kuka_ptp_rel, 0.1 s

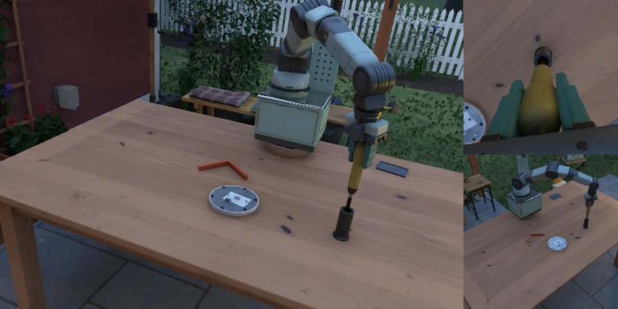R joints -15 55 33 65 -20 69 74, 502 301 250, -12 7 -99, 50 86 0, 35. Camera 1514 310 696, -84 -31 -44, -38 92 8

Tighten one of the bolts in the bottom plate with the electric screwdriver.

PTP_REL {A1 0.04, A2 -1.20, A3 0.11, A4 -0.78, A5 0.60, A6 1.83, A7 -0.27}
GRIP(24.8)
